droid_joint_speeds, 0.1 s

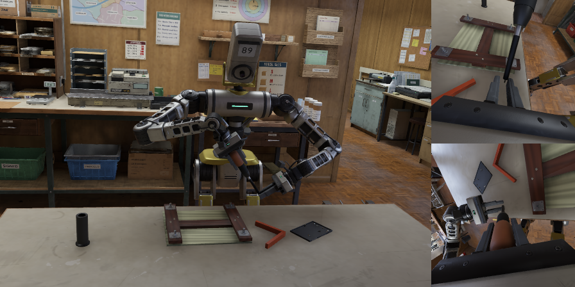R joints 63 43 -63 123 86 -73 73, 360 -32 990, 1 58 -82, 0 -82 -58, 34. L joints 28 48 -51 107 -82 54 -63, 366 68 859, -3 -82 -57, -100 4 -1, 16. Torso joints 426. Base. Camera 1874 -374 1515, -95 15 -28, 14 99 6

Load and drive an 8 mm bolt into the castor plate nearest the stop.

[0.00, 0.00, 0.00, 0.00, 0.00, 0.00, 0.00, 0.78, 0.00, 0.04, 0.02, 0.05, 0.02, 0.01, 0.02, 0.86, 0.000, 0.000, 0.000, 0.00]
